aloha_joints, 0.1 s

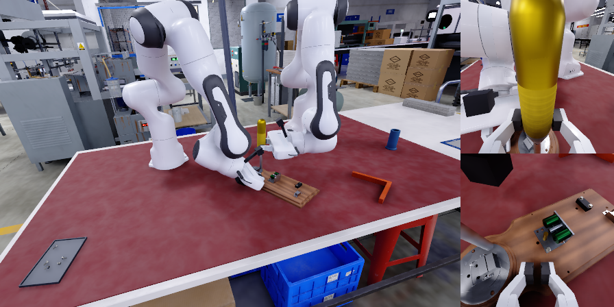R joints 12 29 22 141 116 40 7, 380 -23 30, 0 82 -57, 100 0 0, 9. L joints 35 24 -9 150 102 93 8, 315 15 135, -26 -96 1, -96 26 1, 33. Camera 1099 -321 519, -87 22 -44, 28 96 -6
[0.602, 0.414, -0.151, 2.609, 1.779, 1.615, 0.141, 0.42, 0.211, 0.507, 0.389, 2.462, 2.027, 0.703, 0.118, 0.11]

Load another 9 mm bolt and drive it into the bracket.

[0.601, 0.403, -0.152, 2.615, 1.776, 1.613, 0.143, 0.00, 0.212, 0.512, 0.388, 2.460, 2.029, 0.701, 0.115, 0.12]
